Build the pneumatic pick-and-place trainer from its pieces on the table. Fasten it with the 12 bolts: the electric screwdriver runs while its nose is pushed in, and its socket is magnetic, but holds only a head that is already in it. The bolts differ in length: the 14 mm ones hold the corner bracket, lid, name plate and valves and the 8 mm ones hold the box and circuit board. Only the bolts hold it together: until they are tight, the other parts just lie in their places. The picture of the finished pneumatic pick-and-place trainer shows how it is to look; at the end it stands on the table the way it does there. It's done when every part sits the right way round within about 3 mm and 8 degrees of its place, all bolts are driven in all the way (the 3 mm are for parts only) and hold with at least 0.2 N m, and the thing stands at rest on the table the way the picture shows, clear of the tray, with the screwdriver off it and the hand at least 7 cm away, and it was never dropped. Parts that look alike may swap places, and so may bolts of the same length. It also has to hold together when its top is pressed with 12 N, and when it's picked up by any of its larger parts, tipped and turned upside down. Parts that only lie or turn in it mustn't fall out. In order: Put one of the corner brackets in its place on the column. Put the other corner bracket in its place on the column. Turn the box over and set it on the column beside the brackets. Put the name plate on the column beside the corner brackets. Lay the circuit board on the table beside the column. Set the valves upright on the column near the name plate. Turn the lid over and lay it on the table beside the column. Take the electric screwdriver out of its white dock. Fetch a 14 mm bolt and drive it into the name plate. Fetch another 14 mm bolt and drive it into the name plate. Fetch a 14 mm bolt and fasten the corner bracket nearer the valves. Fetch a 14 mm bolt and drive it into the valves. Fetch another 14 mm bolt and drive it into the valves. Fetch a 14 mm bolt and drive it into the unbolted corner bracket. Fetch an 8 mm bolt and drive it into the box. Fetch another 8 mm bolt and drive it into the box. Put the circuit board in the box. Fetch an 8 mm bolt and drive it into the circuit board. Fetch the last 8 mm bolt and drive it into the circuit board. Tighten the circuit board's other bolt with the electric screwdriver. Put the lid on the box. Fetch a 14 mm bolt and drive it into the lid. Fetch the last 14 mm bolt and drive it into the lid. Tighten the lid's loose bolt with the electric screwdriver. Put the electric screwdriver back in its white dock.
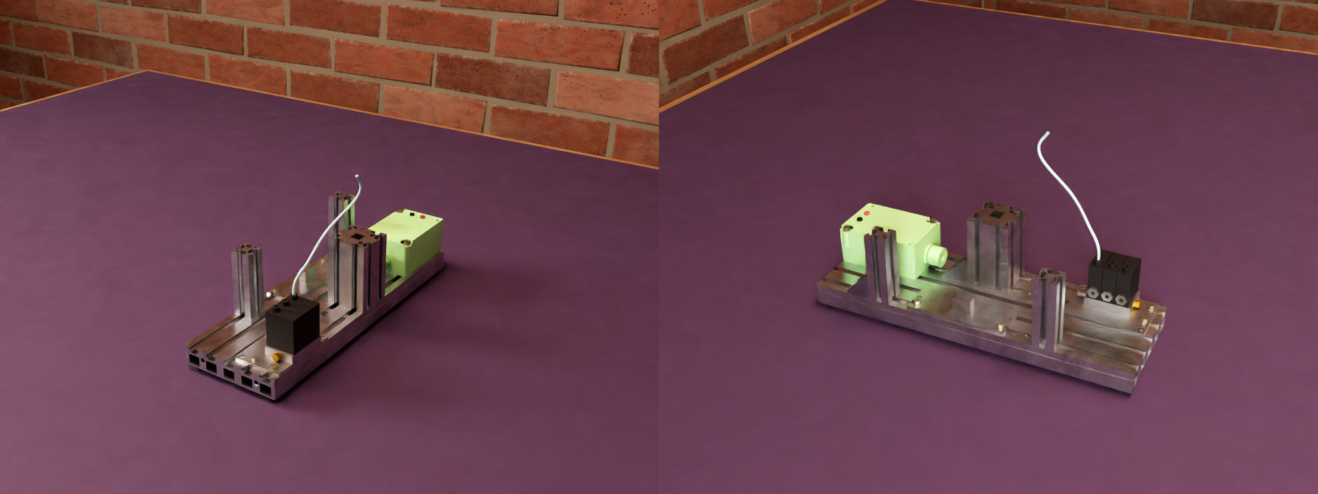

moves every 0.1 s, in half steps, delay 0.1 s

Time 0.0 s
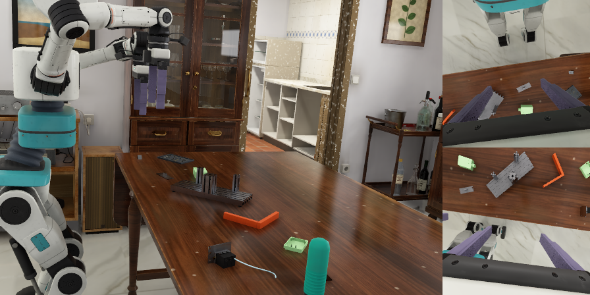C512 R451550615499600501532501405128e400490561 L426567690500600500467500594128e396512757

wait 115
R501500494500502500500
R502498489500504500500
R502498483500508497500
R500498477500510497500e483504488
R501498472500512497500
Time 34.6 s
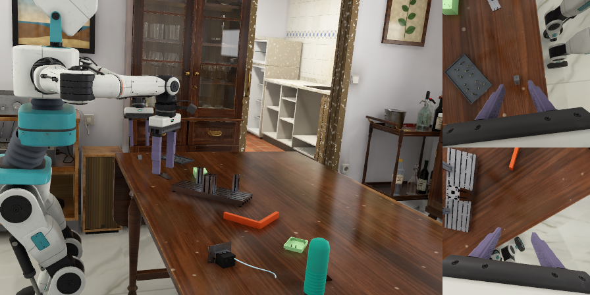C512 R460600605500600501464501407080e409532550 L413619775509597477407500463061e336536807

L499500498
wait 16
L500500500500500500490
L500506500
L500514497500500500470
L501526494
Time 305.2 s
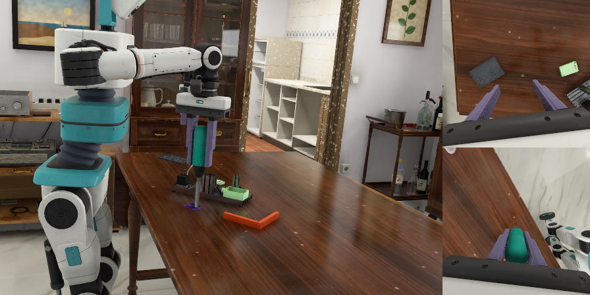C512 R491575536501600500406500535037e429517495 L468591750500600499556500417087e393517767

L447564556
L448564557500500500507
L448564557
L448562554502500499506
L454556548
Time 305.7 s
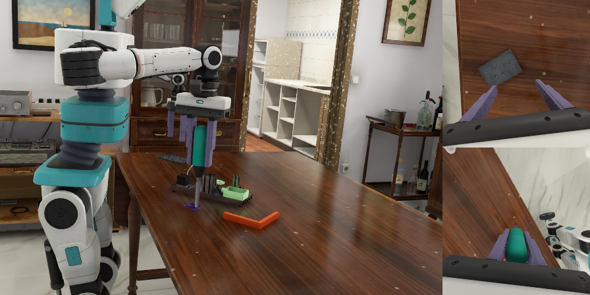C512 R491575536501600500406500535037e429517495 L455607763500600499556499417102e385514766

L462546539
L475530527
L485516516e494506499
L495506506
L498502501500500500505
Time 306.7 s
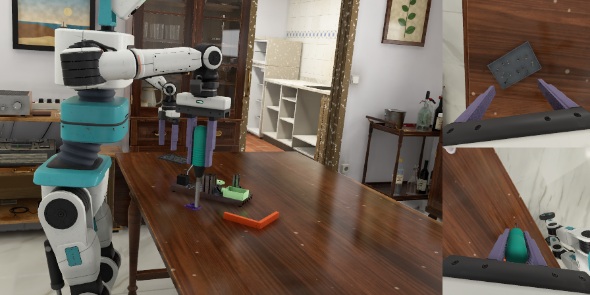C512 R491575536501600500406500535037e429517495 L446618773500600499556499417113e381513765

hold
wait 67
L500500500500500500487
L503502500500496500500
L506506498500490500460
L510514497500482500461
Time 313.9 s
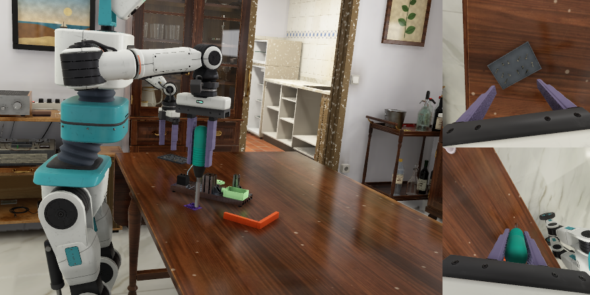C512 R491575536501600500406500535037e429517495 L446619773500600499558499418087e382513765

L514520499500474500460
L517522499500472500463
L518520497500474500472
L512514499500480500500
L506510498500486500500
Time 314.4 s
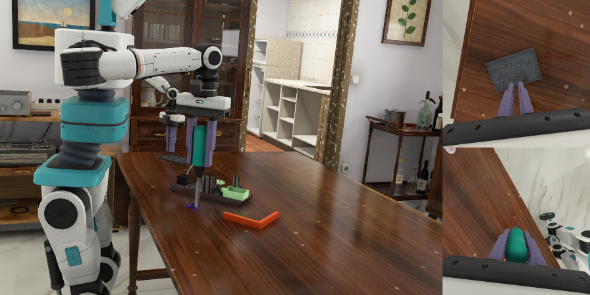C512 R491575536501600500406500535037e429517495 L450623772500600499574499432009e387515766

hold
hold
hold
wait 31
L501504502
L502510503
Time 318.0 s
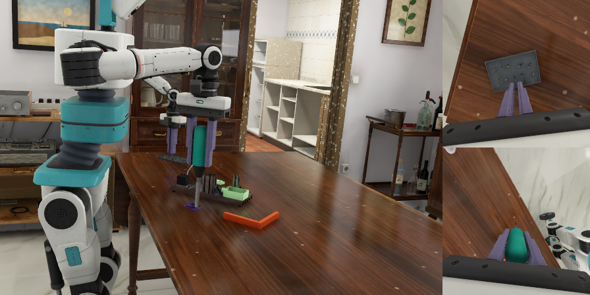C512 R491575536501600500406500535037e429517495 L451625772500600499578500437009e388516767

L502520503
L502532503
L501536504
L502528503
L501516502
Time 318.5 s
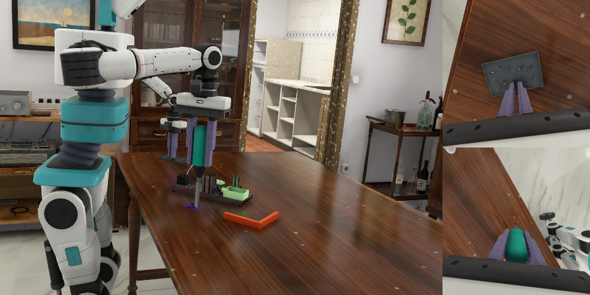C512 R491575536501600500406500535037e429517495 L452632773500600499578500437009e393519767

L500506500
hold
L500502500500500500491
hold
hold
hold
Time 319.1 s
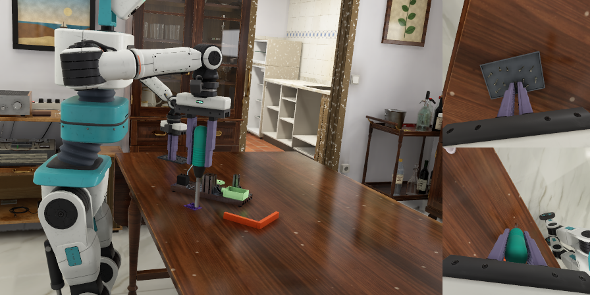C512 R491575536501600500406500535037e429517495 L452633773500600499578500437002e393519767

hold
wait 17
R500492500 L500498500
R500482500 L500488500
R499472506500498500500 L505482494500506497500
R499466516500494497500 L513482480497516492500
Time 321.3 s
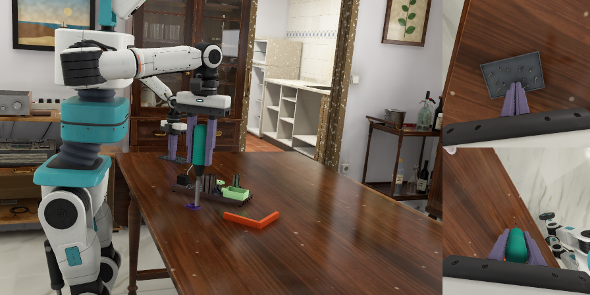C512 R491573536501600500406500535037e429516495 L452631773500600499577499437002e392518767

R500470533499486496500 L522486466494528489500
R501486554501478494500 L529490453491542484500
R501502574501470494500 L538492438490554480500
R501510590501464492500 L545490423488564474500
R501510600502462489500 L549488412487570472500
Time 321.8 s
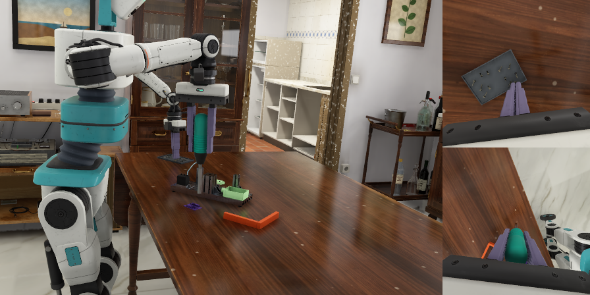C512 R491569550505600501401505516037e437516498 L460628760513599490547485413002e390517767

R500510603502462489500e554494524 L551486408485574471500
R500510603503460490500 L551484406485576471500
R501510600503460490500 L550484407485576471500
R501510600504460489500 L547484406485578471500
R503510600506460488500 L547484406484578469500
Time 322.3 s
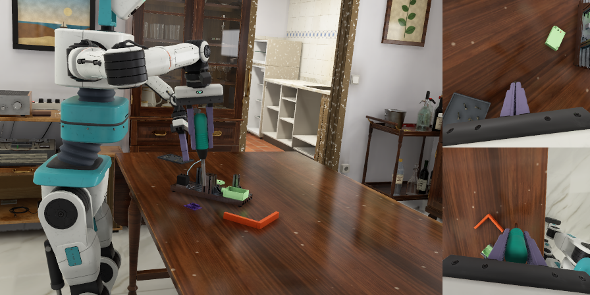C512 R491573575513599505403514482037e451515505 L471624737522592467482471406002e395520767

R503510603506460488500 L545484408484576469500
R501510604508460487500 L544484409485576471500e572526493
R499510604510462487500e548506549 L544484409487578470500
R499510601512462489500 L544482409487576470500
R500510603512460489500 L536486412487572472500
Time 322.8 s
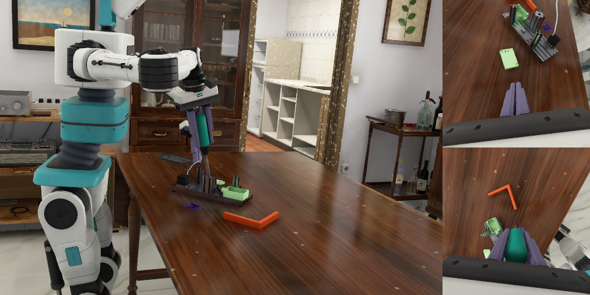C512 R491576603521596517418527449037e466517518 L484620712512580441417475450002e413527765

R499510604513460488500 L533488422488566474500
R499508604516462488500 L529490435490558477500
R499508604516462488500e525520546 L522492450493546480500
R499508604518460487500 L518492464494532485500e543514475
R499508604519460488500e519522545 L512496476496520491500
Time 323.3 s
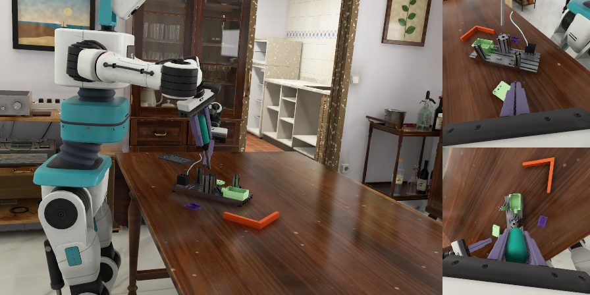C512 R491579635521590539449544426037e477524536 L493616691490572431401495510002e436536755

R499508601517462489500 L506498488499512496500
R499504601516462488500 L505496496
R496512591514466489500
R501522574511478492500
R506526554508488494500
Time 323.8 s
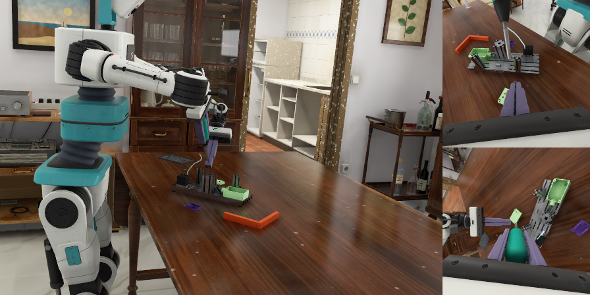C512 R490583662512581557481559421037e482531550 L494616689487572432402499517002e438536754

R506522531
R505514514
R502506503500500500500
R502500499
hold
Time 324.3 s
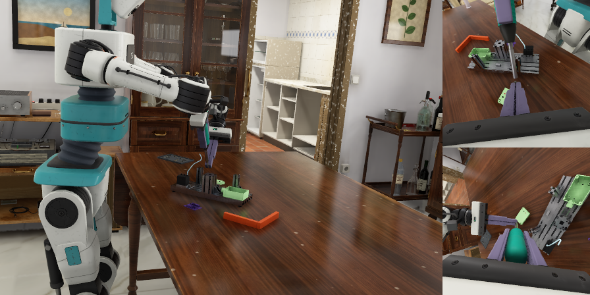C512 R491588668512579560485561422037e482534554 L494616689487572431401499517002e438536754

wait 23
R500498500
R501502502
R501504504
R501504504
R501504504
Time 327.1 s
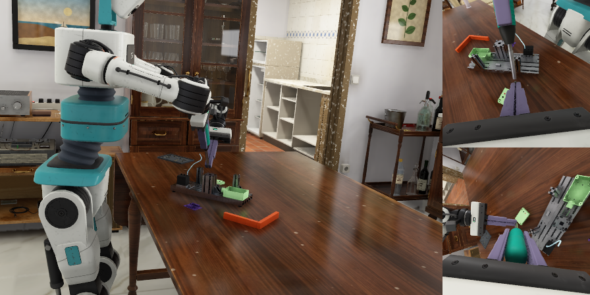C512 R491589669512579560485561422037e482534554 L494616689487572431401499517002e438536754

hold
R501500502
R501500502
R501502502
R501502502
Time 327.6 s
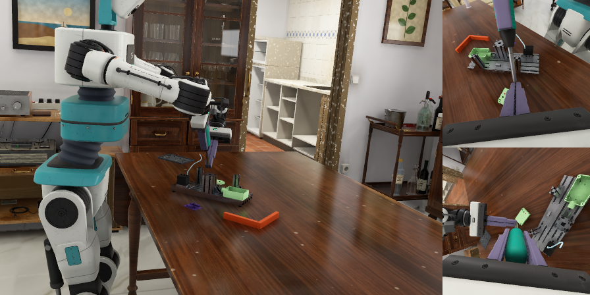C512 R492590670512579560485561422037e482535555 L494616689487572431401499517002e438536754

R498502501500498500500
R497500502500496497500 L500498500
R497500502500492493500
R500500503498488491500
R501500502497484490500
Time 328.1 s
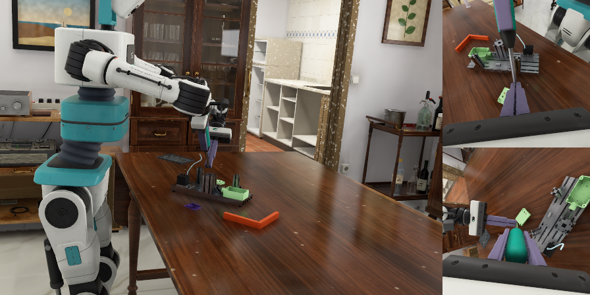C512 R491590670512579560489561422037e482535555 L494616689487572432401499517002e438536754

R503500500498480487500 L500498497497502500500
R502500499497478482500
R499502498497474480500
R497500500496470478500
R500500503495468476500 L499498498
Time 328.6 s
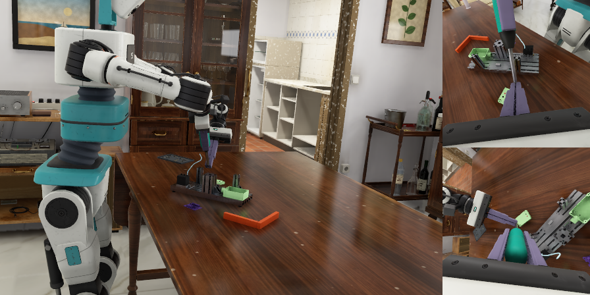C512 R492591670511579560514559420037e483532555 L495616689487572431402499518002e438536754

R501502504495464474500
R500502503495462471500
R500500503495462471500
R500500503493460470500
R500500503494460469500
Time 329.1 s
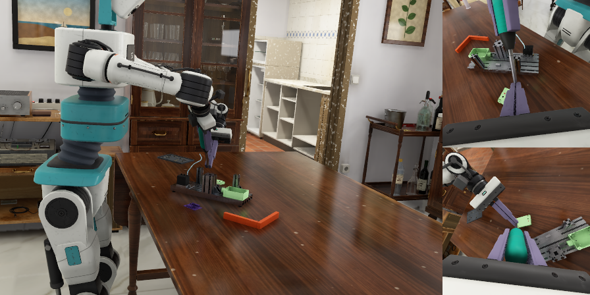C512 R492591670511579560553546429037e483528556 L494616689487571431402499518002e438536754

R498500501495460471500
R498498501495468476500
R498498501498484487500
R498500501
hold
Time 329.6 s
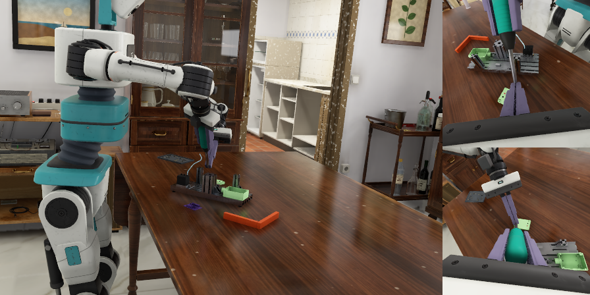C512 R492591671511580559581528448037e484524557 L494616689487572431402499518002e438536754

hold
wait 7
L500500497500500500514
L500500497500500500507
hold
hold
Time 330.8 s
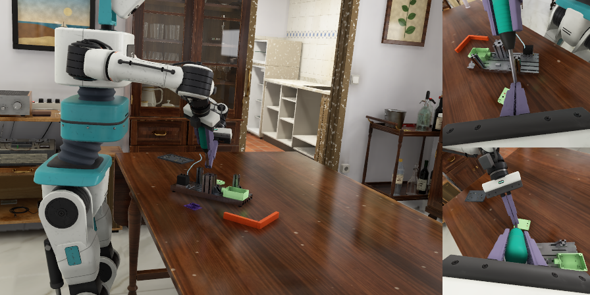C512 R492591670511580559581527448037e484524556 L495616689487572432402499518002e438536754

hold
hold
R500494497 L500494503
R498486491 L501488512
R499480486497506502500 L499484526501492504500
R502476483490514507500 L495486536503480508500
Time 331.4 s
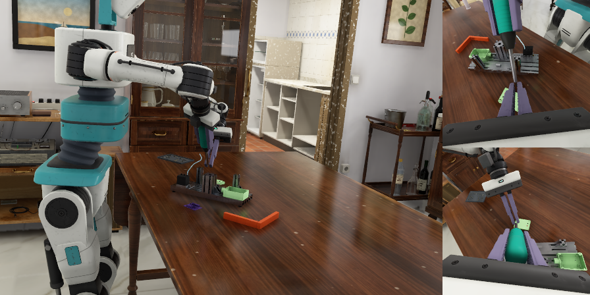C512 R491590670511579560581528448037e484524555 L495615690487572431402499518007e438536754

R506480485484524512500 L488494547507466512500
R511488492478536517500 L481504557511452517500
R514492495470544520500e506460568 L474512568513438523500
R514492495469546521500 L468516577513428528500e415468534
R512492493469546521500 L465514582516422531500
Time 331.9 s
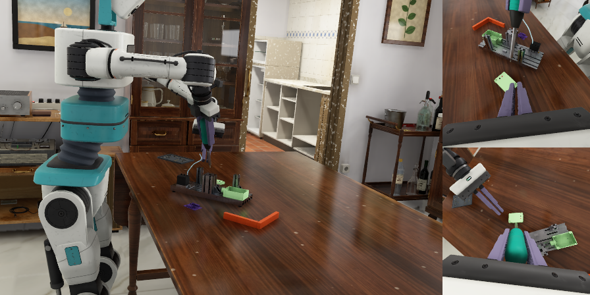C512 R494586666513590541560526424037e485516565 L491614704502576435403485480007e424531762

R514490492470548520500 L464514585517420529500
R511496492470546520500 L463520586516420531500
R511498494473542518500 L464516588516420531500
R506512495478532514500 L461514587516420531500
R503532498486520508500 L459514589516420531500
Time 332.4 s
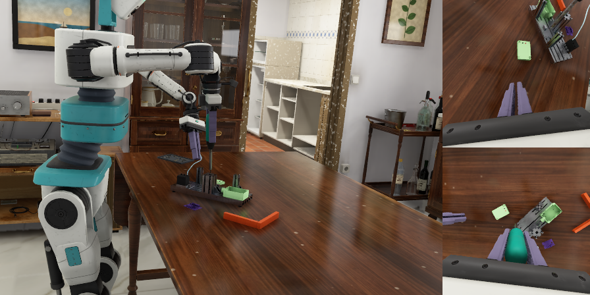C512 R497585664503600506514505401037e483511588 L480619729521589460458471414007e400521767

R500540500492510503500 L457514588517418532500
R502532499 L454514588517418532500
R502520499 L453516584517422529500
L455516579516426528500
L462512569514434525500
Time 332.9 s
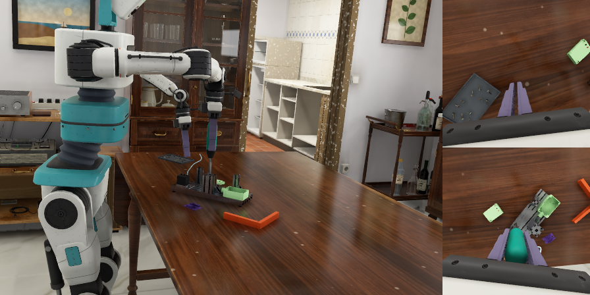C512 R497593664500600500507500400037e482515591 L469622751515598486529482406007e394519767

L470508556511448522500
L477506540509462516500
L484504525506476508500
L491502512504488505500
L496500505
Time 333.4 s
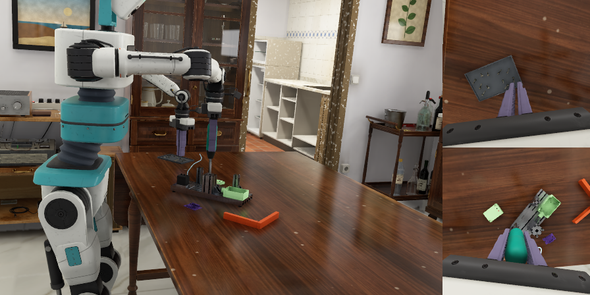C512 R497594664500600501508501400037e482515591 L462625764501600499569498427007e396520767

L500500500500498500500
hold
hold
hold
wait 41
R500502500 L500506500
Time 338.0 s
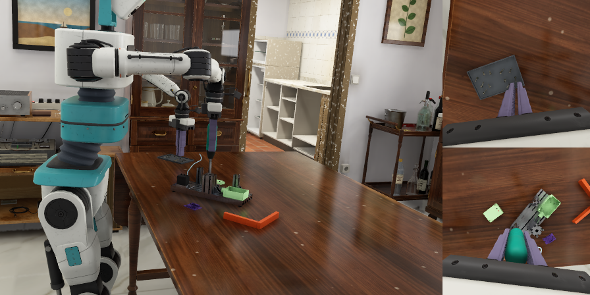C512 R497594664500600501508501400037e482515591 L461625765500600500570499429007e396520767

R502508499 L501514502
R502512499 L502526503
R502510499 L502536503
R500508500 L501532502
R500506500 L502520499
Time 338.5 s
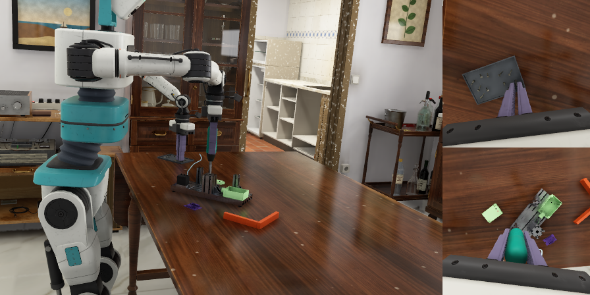C512 R498597664500600501508501400037e482517591 L462632765500600499570499429007e400522767

L500508500
hold
L498502501
L500502500500500500493
hold
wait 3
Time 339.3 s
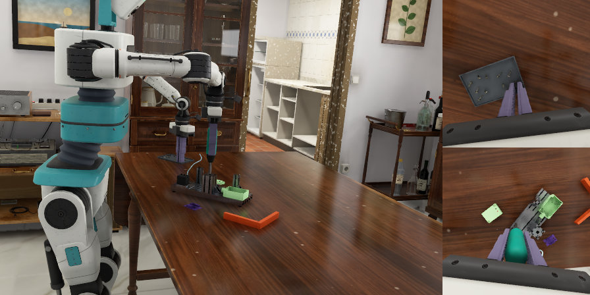C512 R497597664500600501508501400037e482517591 L462633765500600500570500429002e400522767

hold
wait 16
R500500500 L502498499
R500504500 L500488497500502500500
R500506500 L504480492499508498500
R500510500 L511482482497518492500
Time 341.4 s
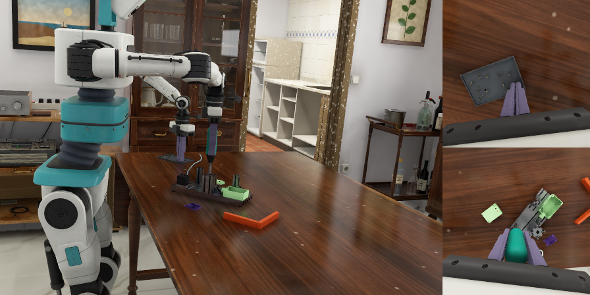C512 R497597664500600501508501400037e482517592 L462631765500600499569499428002e400522767

R500510500 L521486464493532488500
L528488448489546483500
R501508502 L535488433486558478500
L539488420485570474500
L545486411484576472500
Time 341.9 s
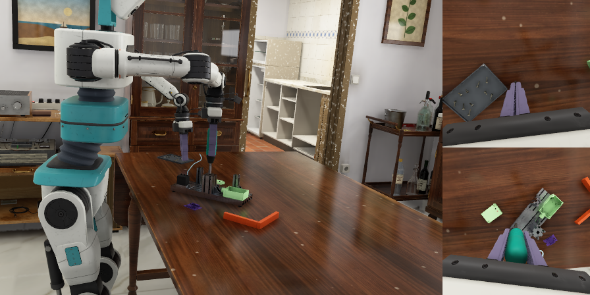C512 R497598664500600500508500400037e482518592 L469627751513598488533484407002e397520767

L546484405483580471500
L543484407481580469500
R498506501 L541486409481580469500
L539484410483580468500e549516495
R499506498 L538484408484582469500
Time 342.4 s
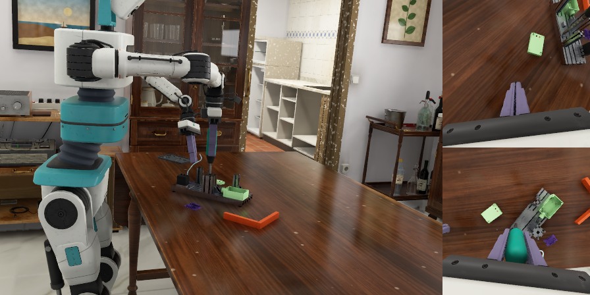C512 R497598664501600500508500400037e482518592 L480623726520589458455471415002e403523767

R500508497 L537484409484582469500
L534486409483580471500e575532483
R502506499 L533484412484578469500
R503506498 L532482420485574471500
R504506499 L525486431486566475500
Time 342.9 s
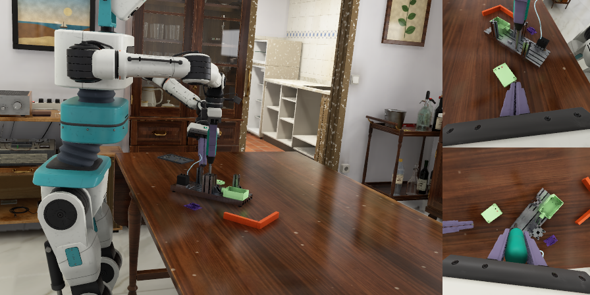C512 R497598664500600501508501400037e482518592 L490618702503576436404483476002e422531763

R503508500 L519490443489554478500
L515492456492540483500
L509496473494526489500
R500506500 L506498485496514495500
L502500493499506498500
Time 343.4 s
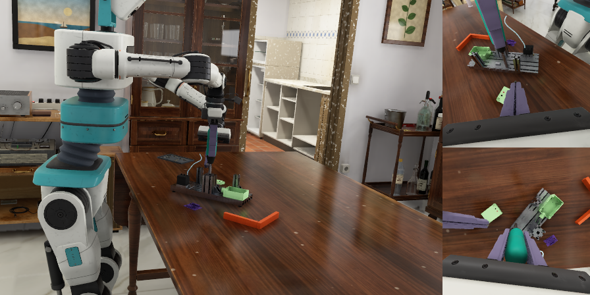C512 R497598664500600501508501400037e482518592 L494616690487571431401498516002e437537755

hold
hold
hold
L501500502
hold
